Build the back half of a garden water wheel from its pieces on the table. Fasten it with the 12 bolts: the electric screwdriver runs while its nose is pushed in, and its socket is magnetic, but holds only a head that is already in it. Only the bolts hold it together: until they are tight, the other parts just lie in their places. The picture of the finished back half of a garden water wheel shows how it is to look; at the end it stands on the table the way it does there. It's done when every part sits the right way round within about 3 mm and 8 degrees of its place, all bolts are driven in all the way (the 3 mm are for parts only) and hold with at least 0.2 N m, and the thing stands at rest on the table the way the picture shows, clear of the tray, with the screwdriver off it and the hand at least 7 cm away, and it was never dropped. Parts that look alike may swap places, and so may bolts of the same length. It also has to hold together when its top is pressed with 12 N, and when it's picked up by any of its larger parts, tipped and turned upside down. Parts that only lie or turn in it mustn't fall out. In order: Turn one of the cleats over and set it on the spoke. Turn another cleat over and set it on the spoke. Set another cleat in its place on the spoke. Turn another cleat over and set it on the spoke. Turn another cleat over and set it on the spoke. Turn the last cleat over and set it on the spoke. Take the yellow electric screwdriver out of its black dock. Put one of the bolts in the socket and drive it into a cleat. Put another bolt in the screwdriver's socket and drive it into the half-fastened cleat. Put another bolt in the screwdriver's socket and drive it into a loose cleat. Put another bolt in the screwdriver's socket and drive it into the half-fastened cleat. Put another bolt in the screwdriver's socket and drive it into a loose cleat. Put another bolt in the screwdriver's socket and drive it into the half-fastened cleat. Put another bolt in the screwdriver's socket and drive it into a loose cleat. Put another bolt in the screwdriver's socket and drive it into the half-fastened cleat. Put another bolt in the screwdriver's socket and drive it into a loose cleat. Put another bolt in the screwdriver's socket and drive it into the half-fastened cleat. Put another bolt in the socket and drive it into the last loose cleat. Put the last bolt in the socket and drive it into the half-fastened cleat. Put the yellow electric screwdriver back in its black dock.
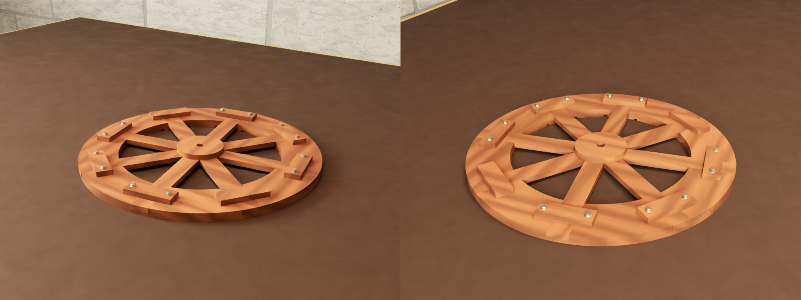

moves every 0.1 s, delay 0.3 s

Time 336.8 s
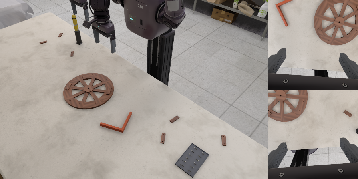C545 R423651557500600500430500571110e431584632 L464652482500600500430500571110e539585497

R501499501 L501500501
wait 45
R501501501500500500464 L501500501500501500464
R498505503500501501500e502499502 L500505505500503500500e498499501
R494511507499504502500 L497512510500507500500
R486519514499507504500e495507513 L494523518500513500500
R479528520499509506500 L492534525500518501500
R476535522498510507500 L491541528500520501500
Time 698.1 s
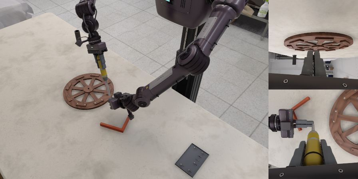C545 R457685482520590461431541560029e451603581 L466726465446556562421491439001e557627423

R502499499493469514500
R502499499492461518500
R502499499491458519500
R502499500491458518500e497496496
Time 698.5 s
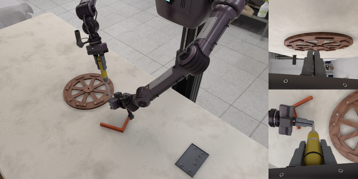C545 R457686482520590461416536540029e451603580 L466726465446556562421491439001e557627423

R502499500492465515500
R502499500495476510500
R502499500501503499500
R502500500506530487500
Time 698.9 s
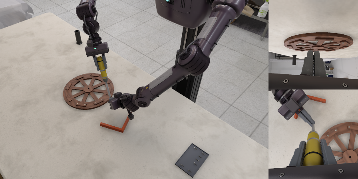C545 R458686481519590461402515485029e450602579 L466726464446556562421491439001e557627423

R501500500509542481500
R501499500510545480500
R501500500510545481500
R502500500509543481500
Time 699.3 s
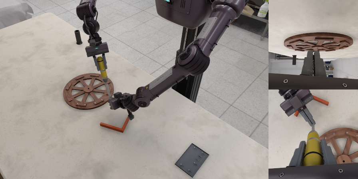C545 R458686481519590461402519496029e451602580 L466726464446557562421491439001e557627423

R502499501508535484500e499501497
R502499500506526489500
R502499500503514494500
hold
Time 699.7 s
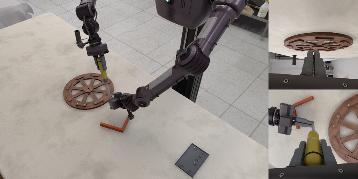C545 R457687481520590461425540553029e451604580 L466726465446556562421491439002e557627423

hold
hold
hold
R502499500499497502500
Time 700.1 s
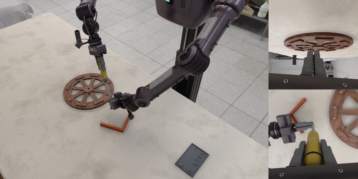C545 R457687481520590461444543571029e451604580 L466726465446556562421491439001e557627423

R502499500498489505500
R502498500496479509500
R502498500494470513500
R502498500492465515500
R502498500492464516500
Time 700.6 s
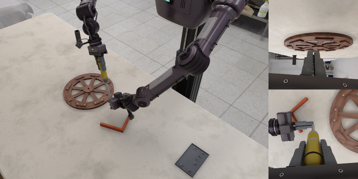C545 R458687481520590461434542563029e451604580 L466726465446556562421491439001e557627423

R502498500493469514500
R502498500497483507500
hold
R502499500500499500500
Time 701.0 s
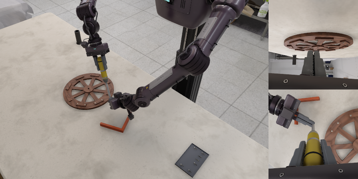C545 R458687481519590461405527516029e451603580 L466726465446556562421491439001e557627423

hold
hold
hold
hold
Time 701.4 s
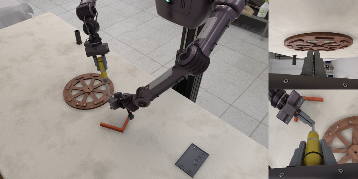C545 R458687481519590461403524507029e451603579 L466726465446556562421491439001e557627423

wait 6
L501499500500500500514
L501499500500500500508
hold
hold
R501498500
hold
R501497501 L503499499
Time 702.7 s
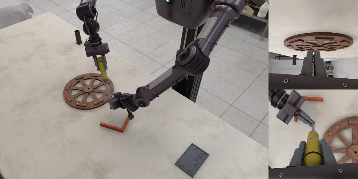C545 R458687481520590462403524507029e451603579 L466726465446556562421491439009e556627423

R500495502 L505497497
R500493505501501500500 L508495493500499499500
R501492515504505501500 L515494487502495495500
R501492528507509501500 L524494479504490489500
